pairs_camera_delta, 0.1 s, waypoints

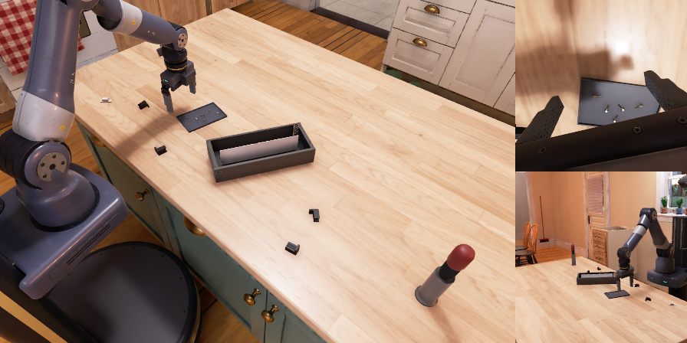R -254 -243 1151, -5 64 77, 50 -65 57, 110. Base. Camera 748, 0 -68 -74

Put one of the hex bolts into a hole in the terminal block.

position x=+24 y=+15 z=+4 rotation rx=-0.4 ry=+0.8 rz=-0.3 | base forward=+0 left=+1 turn_left=+0.0
